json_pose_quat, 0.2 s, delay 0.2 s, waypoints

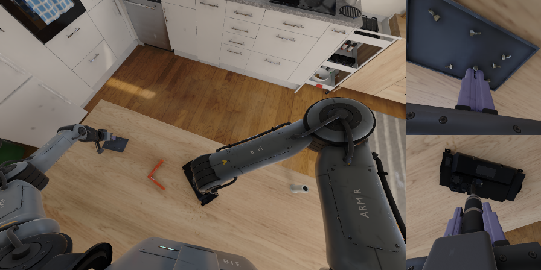R 249 6 214, 1 3 -100, 41 91 3, 30. L 427 660 18, 26 7 -96, -22 98 1, 2. Base. Head 10 68. Camera 216 10 866, 37 7 -93, 18 -98 0
{"right": {"position": [0.249, 0.006, 0.214], "rotation": [0.000, -0.210, -0.978, -0.014], "gripper": 0.030}, "left": {"position": [0.427, 0.660, 0.018], "rotation": [0.136, -0.107, 0.985, 0.020], "gripper": 0.002}, "base": [0.000, 0.000, 0.000], "head": [0.176, 1.185]}

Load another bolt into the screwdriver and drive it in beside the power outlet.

{"right": {"position": [0.248, 0.006, 0.216], "gripper": 0.001}, "left": {"position": [0.426, 0.661, 0.017], "rotation": [0.138, -0.107, 0.984, 0.020], "gripper": 0.007}, "head": [0.179, 1.186]}
